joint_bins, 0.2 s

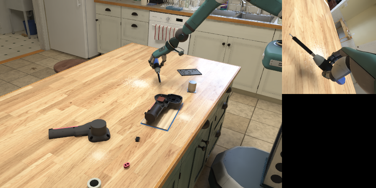R joints -17 56 88 -5 -26, 697 194 109, 18 -22 -96, 79 61 1, 26, tips 15 29 124, 24 70 125, 6 71 125. Torso joints 698. Base. Camera 85 1429 653, 44 -76 -47, -85 -52 4

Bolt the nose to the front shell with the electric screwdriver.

115 121 132 121 97 30 128 128 128 128 128 128 128 128 128 128 128 128 128
